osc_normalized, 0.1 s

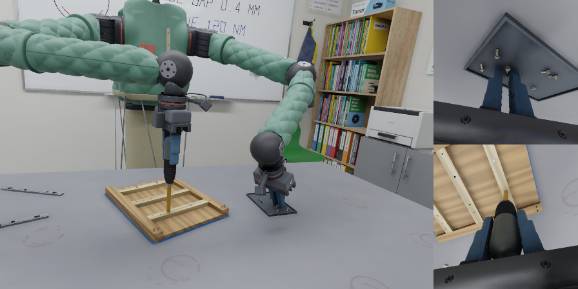R 820 -41 171, 0 -1 -100, 97 26 0, 31. L 814 294 18, -21 43 -88, -90 -43 0, 10. Camera 1452 -152 362, -91 33 -23, 33 94 7

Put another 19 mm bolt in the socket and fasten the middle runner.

[0.000, 0.000, 0.000, 0.000, 0.000, 0.000, 1.00, 0.000, 0.000, 0.000, 0.000, 0.000, 0.000, 0.81]
